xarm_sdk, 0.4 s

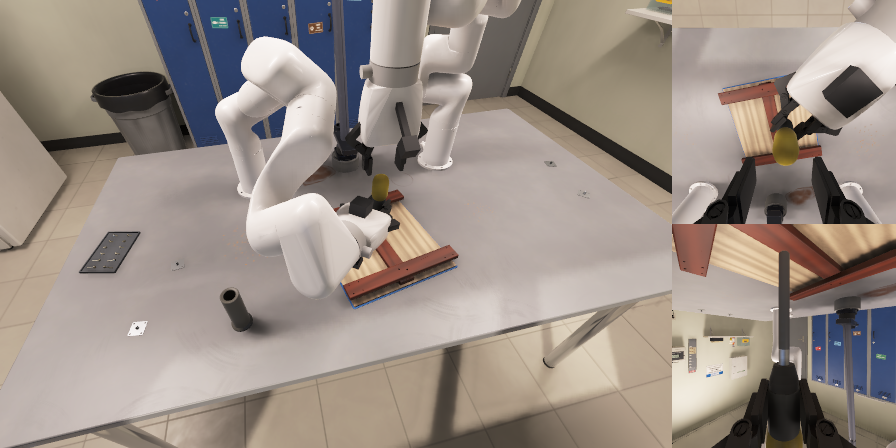R 479 -49 217, -74 62 -27, -65 -76 0, 29. L 470 -39 327, 0 0 -100, 0 -100 0, 56. Camera 940 -231 658, -69 14 -71, 22 98 -2
right.set_servo_cartesian([478.6, -48.6, 216.5, -179.2, 74.6, -39.5])
right.set_gripper_position(278)
left.set_servo_cartesian([469.5, -38.9, 327.5, -179.9, 0.1, -0.1])
left.set_gripper_position(535)

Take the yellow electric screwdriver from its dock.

right.set_servo_cartesian([477.5, -47.5, 217.3, -179.0, 74.7, -39.2])
right.set_gripper_position(0)
left.set_servo_cartesian([469.6, -39.0, 327.6, -179.9, 0.1, -0.1])
